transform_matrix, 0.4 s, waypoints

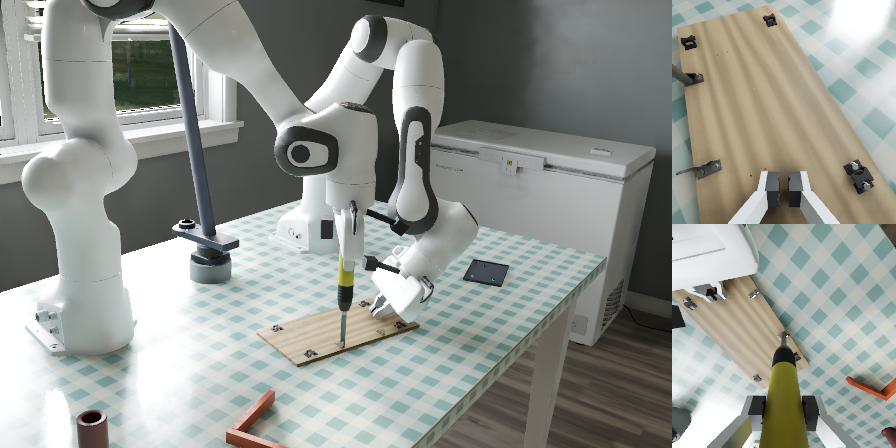R 450 -83 191, 1 1 -100, 64 -77 0, 29. L 431 70 23, -43 -52 -74, -77 64 -1, 7. Camera 1085 -1031 635, -55 78 -31, 81 59 5
right matrix: 0.769 0.640 0.013 0.450 0.640 -0.769 0.010 -0.083 0.017 0.000 -1.000 0.191; gripper: 0.029
left matrix: -0.479 -0.766 -0.428 0.431 -0.566 0.642 -0.517 0.070 0.671 -0.006 -0.742 0.023; gripper: 0.007

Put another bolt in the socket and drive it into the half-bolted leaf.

right matrix: 0.770 0.638 0.007 0.449 0.638 -0.770 0.006 -0.083 0.009 -0.001 -1.000 0.185; gripper: 0.000
left matrix: -0.481 -0.767 -0.425 0.431 -0.567 0.642 -0.517 0.070 0.669 -0.008 -0.743 0.018; gripper: 0.009
